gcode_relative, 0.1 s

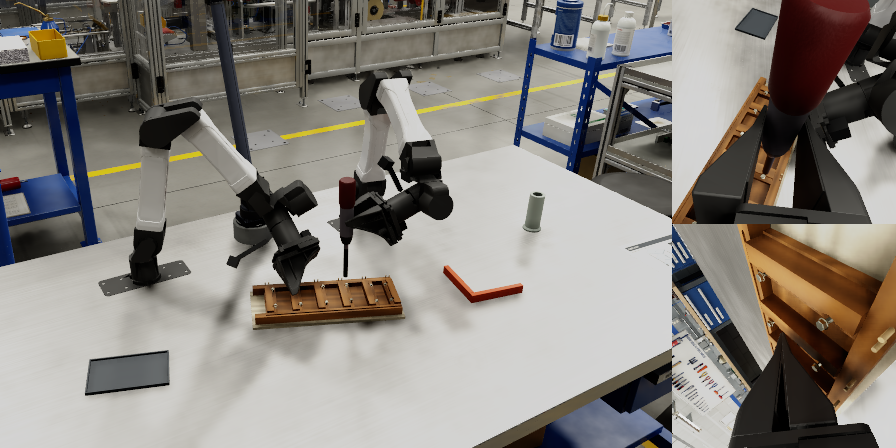R 326 -61 44, 82 6 -57, -58 12 -81, 0. L 348 57 197, -13 -92 -38, -99 14 0, 29. Camera 1417 -640 873, -75 47 -48, 52 85 2

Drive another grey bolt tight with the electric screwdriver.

T2 G91 G1 X0.1 Y0.0 Z-1.6 A0.0 B-0.1 C-0.2 S19.1
